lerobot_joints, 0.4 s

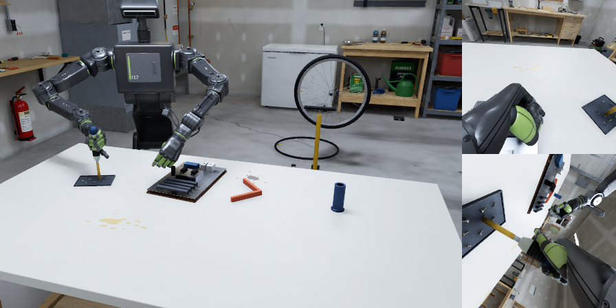R joints 56 48 -81 99 -13 -23 0, 619 -157 908, 95 -16 -28, 14 99 -9, 0, tips 65 97 77, 21 32 76, 5 28 64, -11 28 63, -27 38 70. L joints 74 30 -95 57 119 -31 13, 638 95 857, -17 -61 -77, -98 15 10, 0, tips 21 -44 80, 17 -47 124, 6 -44 74, -10 -40 66, -22 -38 60. Torso joints 425. Base. Camera 2139 307 1476, -93 6 -36, 6 100 0
{"right_j1.pos": 56.3, "right_j2.pos": 47.6, "right_j3.pos": -81.0, "right_j4.pos": 98.7, "right_j5.pos": -13.3, "right_j6.pos": -22.8, "right_j7.pos": 0.0, "right_grip.pos": 0, "right_thumb_x.pos": 64.5, "right_thumb_y.pos": 97.1, "right_thumb_z.pos": 77.2, "right_index_x.pos": 21.0, "right_index_y.pos": 31.7, "right_index_z.pos": 75.8, "right_middle_x.pos": 5.4, "right_middle_y.pos": 28.4, "right_middle_z.pos": 63.7, "right_ring_x.pos": -10.8, "right_ring_y.pos": 28.4, "right_ring_z.pos": 63.1, "right_little_x.pos": -27.3, "right_little_y.pos": 37.9, "right_little_z.pos": 70.4, "left_j1.pos": 74.2, "left_j2.pos": 29.8, "left_j3.pos": -95.3, "left_j4.pos": 57.5, "left_j5.pos": 118.8, "left_j6.pos": -30.8, "left_j7.pos": 12.9, "left_grip.pos": 0, "left_thumb_x.pos": 21.5, "left_thumb_y.pos": -44.1, "left_thumb_z.pos": 80.4, "left_index_x.pos": 17.3, "left_index_y.pos": -47.0, "left_index_z.pos": 124.1, "left_middle_x.pos": 6.1, "left_middle_y.pos": -43.5, "left_middle_z.pos": 74.3, "left_ring_x.pos": -10.3, "left_ring_y.pos": -40.1, "left_ring_z.pos": 65.6, "left_little_x.pos": -22.2, "left_little_y.pos": -38.5, "left_little_z.pos": 59.6, "t1.pos": 425.1, "forward.pos": 0.0, "left.pos": 0.0, "turn_left.pos": 0.0}

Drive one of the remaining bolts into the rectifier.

{"right_j1.pos": 55.6, "right_j2.pos": 43.1, "right_j3.pos": -79.9, "right_j4.pos": 98.7, "right_j5.pos": -13.7, "right_j6.pos": -37.7, "right_j7.pos": 1.5, "right_grip.pos": 1, "right_thumb_x.pos": 64.1, "right_thumb_y.pos": 95.8, "right_thumb_z.pos": 79.6, "right_index_x.pos": 21.3, "right_index_y.pos": 31.4, "right_index_z.pos": 71.9, "right_middle_x.pos": 5.5, "right_middle_y.pos": 30.7, "right_middle_z.pos": 58.9, "right_ring_x.pos": -10.9, "right_ring_y.pos": 30.5, "right_ring_z.pos": 58.5, "right_little_x.pos": -27.5, "right_little_y.pos": 38.7, "right_little_z.pos": 68.1, "left_j1.pos": 74.4, "left_j2.pos": 29.8, "left_j3.pos": -95.3, "left_j4.pos": 57.5, "left_j5.pos": 118.8, "left_j6.pos": -31.0, "left_j7.pos": 13.0, "left_grip.pos": 0, "left_thumb_x.pos": 21.5, "left_thumb_y.pos": -44.1, "left_thumb_z.pos": 80.3, "left_index_x.pos": 16.9, "left_index_y.pos": -46.9, "left_index_z.pos": 124.0, "left_middle_x.pos": 6.2, "left_middle_y.pos": -43.4, "left_middle_z.pos": 75.0, "left_ring_x.pos": -10.3, "left_ring_y.pos": -40.0, "left_ring_z.pos": 65.5, "left_little_x.pos": -22.2, "left_little_y.pos": -38.4, "left_little_z.pos": 59.5, "t1.pos": 423.6, "forward.pos": 0.0, "left.pos": -0.1, "turn_left.pos": 0.0}
